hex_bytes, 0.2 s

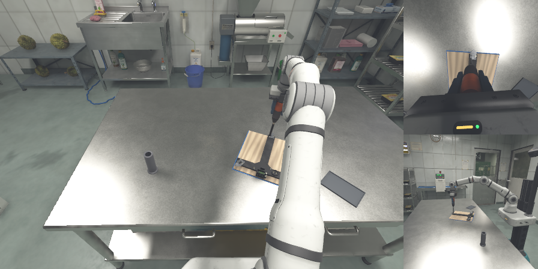R 356 547 737, 0 100 -1, 96 -1 -28, 36. Base. Head 0 43. Camera 731, 0 69 73, 100 0 0

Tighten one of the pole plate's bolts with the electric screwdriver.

800800800800800800FFD800800800800800
